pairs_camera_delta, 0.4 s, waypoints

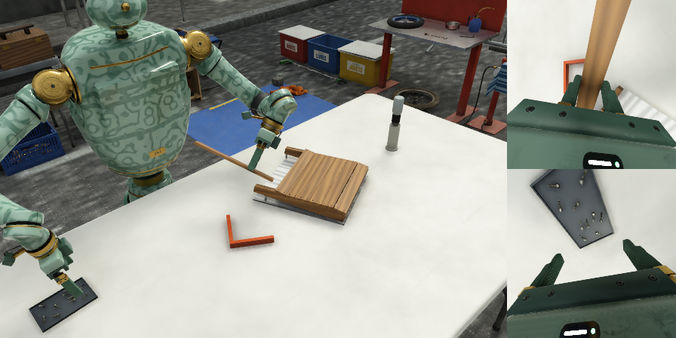R -469 276 1085, 23 71 66, -50 -50 71, 110. L -3 -11 1299, -43 89 16, 10 -13 99, 38. Base. Camera 893, -6 -82 -57

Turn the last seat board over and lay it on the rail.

R: position x=-32 y=+48 z=+1 rotation rx=-9.1 ry=-15.2 rz=-0.3 | L: position x=+31 y=-5 z=+37 rotation rx=-5.4 ry=+43.6 rz=+1.5 grip=-10
